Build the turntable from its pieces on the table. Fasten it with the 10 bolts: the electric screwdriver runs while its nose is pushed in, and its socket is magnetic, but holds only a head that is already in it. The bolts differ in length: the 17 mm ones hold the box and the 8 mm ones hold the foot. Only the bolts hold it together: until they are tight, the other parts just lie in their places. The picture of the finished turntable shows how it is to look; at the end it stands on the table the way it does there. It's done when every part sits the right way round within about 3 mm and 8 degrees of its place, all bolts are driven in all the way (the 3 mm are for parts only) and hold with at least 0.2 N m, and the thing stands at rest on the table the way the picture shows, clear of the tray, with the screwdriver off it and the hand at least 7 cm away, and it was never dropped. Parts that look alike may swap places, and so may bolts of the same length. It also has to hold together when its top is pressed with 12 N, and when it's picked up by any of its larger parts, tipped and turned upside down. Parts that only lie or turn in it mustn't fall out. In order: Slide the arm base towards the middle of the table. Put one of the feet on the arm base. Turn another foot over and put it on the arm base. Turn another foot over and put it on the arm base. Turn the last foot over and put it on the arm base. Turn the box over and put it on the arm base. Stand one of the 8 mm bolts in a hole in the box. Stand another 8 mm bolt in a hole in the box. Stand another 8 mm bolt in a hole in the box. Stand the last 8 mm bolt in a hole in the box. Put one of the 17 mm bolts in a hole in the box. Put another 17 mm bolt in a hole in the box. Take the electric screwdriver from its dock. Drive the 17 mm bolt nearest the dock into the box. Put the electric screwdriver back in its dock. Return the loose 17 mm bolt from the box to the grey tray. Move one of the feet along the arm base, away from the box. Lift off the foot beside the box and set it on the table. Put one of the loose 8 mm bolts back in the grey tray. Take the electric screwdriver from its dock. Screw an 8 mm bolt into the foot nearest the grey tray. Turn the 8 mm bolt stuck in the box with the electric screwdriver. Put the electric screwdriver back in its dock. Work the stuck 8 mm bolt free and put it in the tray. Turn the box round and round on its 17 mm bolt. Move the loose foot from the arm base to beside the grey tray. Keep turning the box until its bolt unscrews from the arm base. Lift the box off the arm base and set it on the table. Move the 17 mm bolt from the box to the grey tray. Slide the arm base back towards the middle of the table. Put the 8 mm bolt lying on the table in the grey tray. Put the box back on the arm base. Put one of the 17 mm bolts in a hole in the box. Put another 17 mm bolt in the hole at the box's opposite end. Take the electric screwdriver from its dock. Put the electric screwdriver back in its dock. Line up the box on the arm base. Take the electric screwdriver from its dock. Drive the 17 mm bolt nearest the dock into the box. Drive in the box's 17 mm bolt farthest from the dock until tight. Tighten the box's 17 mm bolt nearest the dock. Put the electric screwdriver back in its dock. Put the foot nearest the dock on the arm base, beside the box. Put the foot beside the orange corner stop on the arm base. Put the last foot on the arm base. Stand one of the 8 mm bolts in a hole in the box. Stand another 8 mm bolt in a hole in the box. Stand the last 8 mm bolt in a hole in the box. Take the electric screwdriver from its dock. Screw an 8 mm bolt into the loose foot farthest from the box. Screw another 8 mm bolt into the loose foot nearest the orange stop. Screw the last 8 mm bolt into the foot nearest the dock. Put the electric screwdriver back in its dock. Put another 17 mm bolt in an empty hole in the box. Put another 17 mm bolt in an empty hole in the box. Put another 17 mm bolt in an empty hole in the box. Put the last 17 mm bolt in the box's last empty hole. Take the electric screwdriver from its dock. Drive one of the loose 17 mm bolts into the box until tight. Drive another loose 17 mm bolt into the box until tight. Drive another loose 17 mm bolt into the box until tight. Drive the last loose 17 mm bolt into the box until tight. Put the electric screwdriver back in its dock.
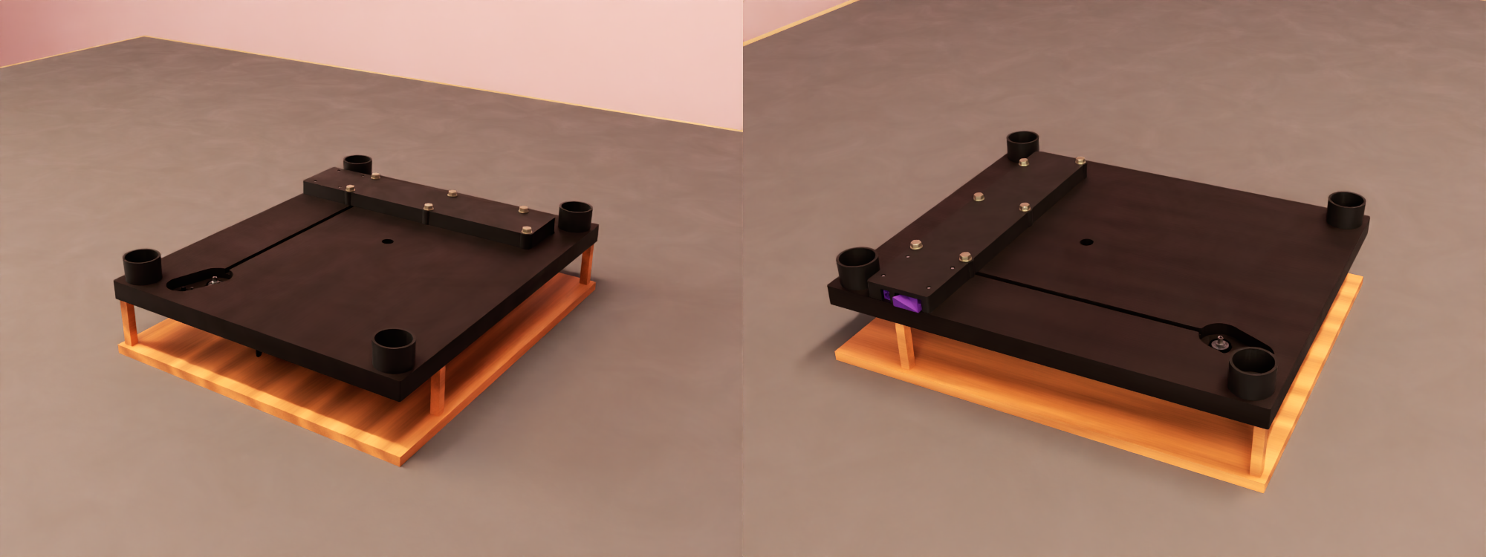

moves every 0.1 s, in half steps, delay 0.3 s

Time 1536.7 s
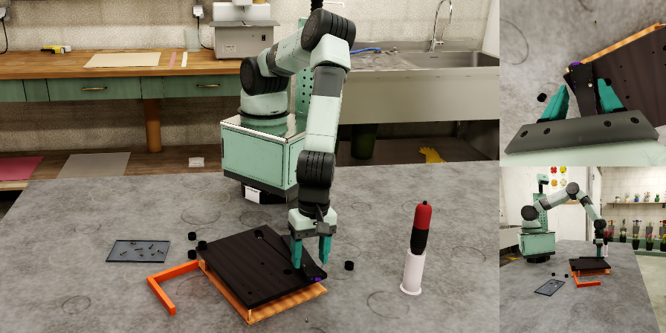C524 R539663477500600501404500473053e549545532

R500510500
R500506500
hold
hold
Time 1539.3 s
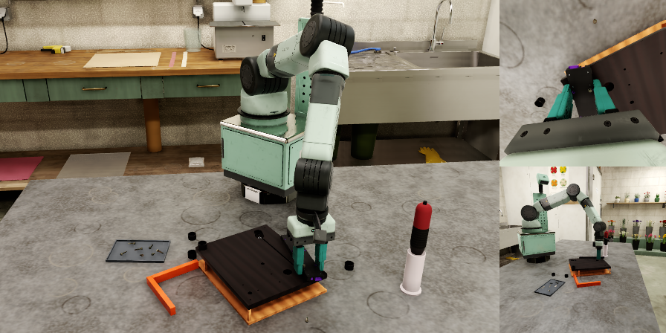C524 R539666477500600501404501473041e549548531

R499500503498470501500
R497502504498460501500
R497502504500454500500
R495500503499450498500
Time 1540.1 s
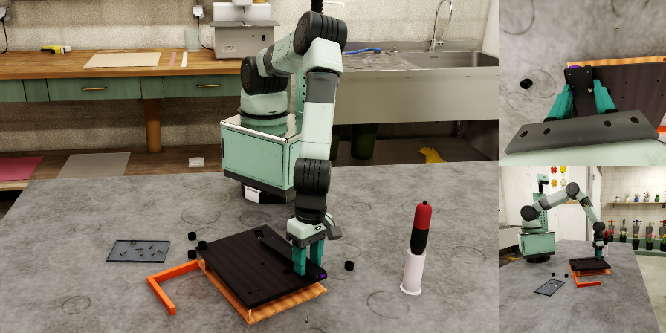C524 R538667478500600501430500428041e544545530

R494500501500452500500
R494500501500452500500
R494500501500450500500
R496500500500450500500
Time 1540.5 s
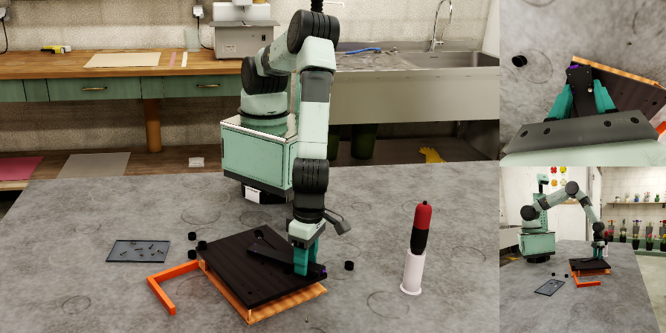C524 R537667479500600501456500410041e540544529

R495500498500452500500
R495500498500452500500
R495500498500450500500
R495500498502450499500
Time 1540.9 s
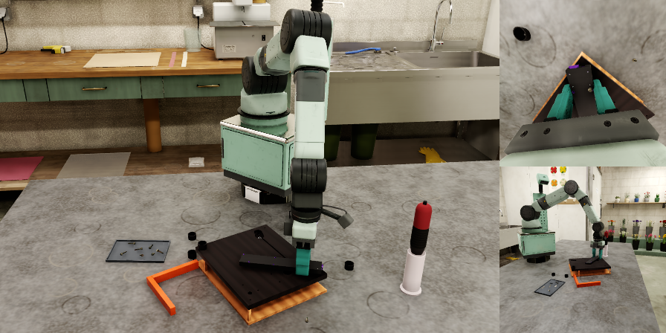C524 R536667479500600501491501400041e536543529

R495500498502450499500
R495500498500452500500
R496500497500450500500
R496500497500450500500
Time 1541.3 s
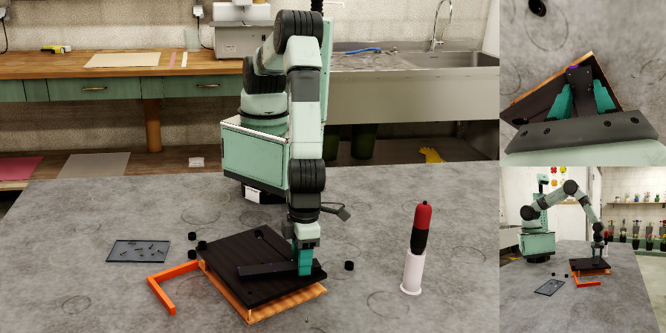C524 R534666479500600501526501404041e531543528

R498502497500450500500
R498502497500450500500
R495502496500452500500
R497502495500450500500
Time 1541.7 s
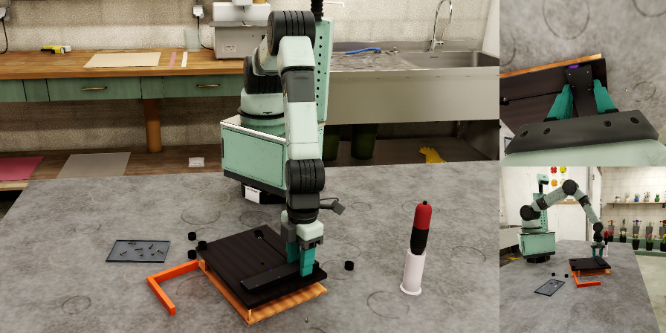C524 R534666478500600501559501420041e527543527

R497502495500450500500
R500500496500452500500
R500500496502450499500
R499500494500450500500e474508494
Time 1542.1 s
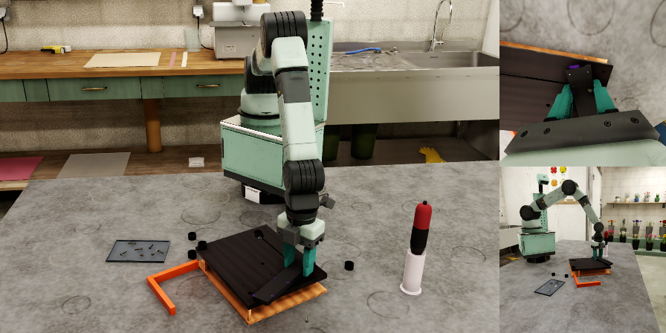C524 R533666477500600500584500445041e523544526

R499500494500450500500
R502500495500452500500
R502500495500452500500
R502500495500450500500
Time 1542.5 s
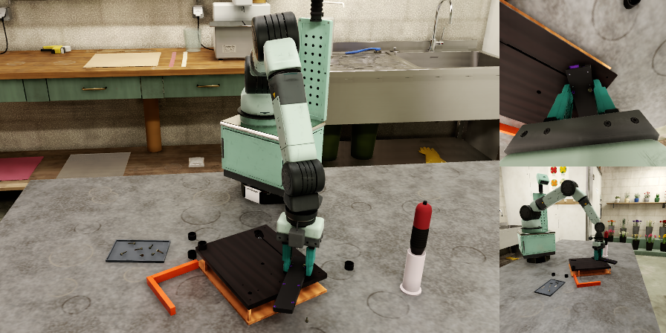C524 R533666476500600501598500479041e518545525

R502500495500450500500
R502500495500450500500
R502500495500450500500
R503500496500450500500
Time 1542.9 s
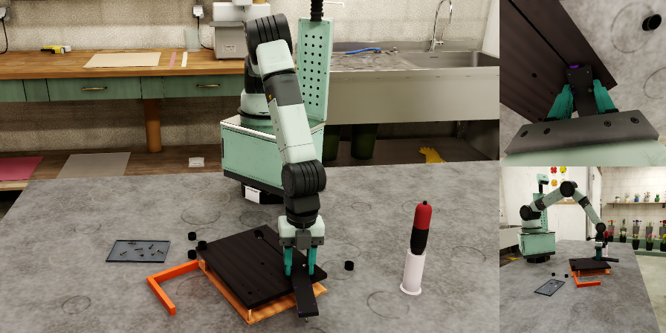C524 R533666475500600501599500514041e515546525

R504500495500452500500
R504500495500450500500
R504500495500450500500
R504500495500450500500
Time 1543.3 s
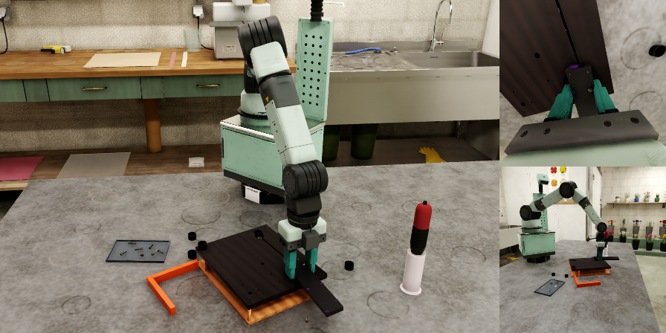C524 R534666474500600501588500548041e511548524

R505500497500450500500
R506500499500450500500
R504500500500450500500
R503500498500450500500
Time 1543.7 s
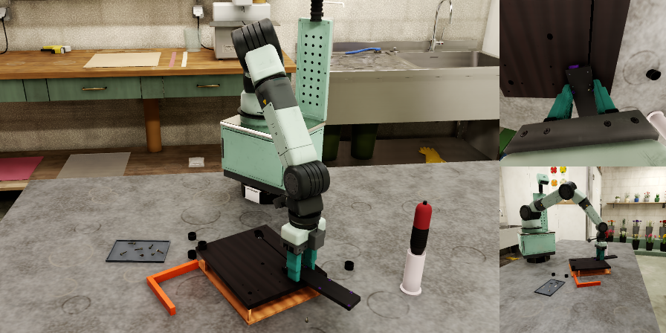C524 R535666473500600501561499579041e509550523

R506500499500450500500
R506500499500452500500
R506500499500452500500
R504500500499450498500
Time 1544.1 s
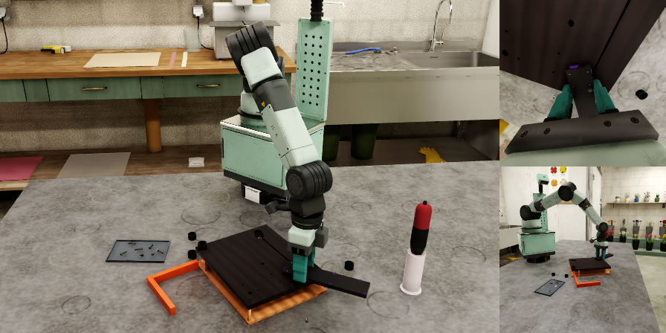C524 R536666473500600501529499596041e506551523

R505500502499450498500
R505500502500450500500
R505500502500450500500
R505500502500450500500
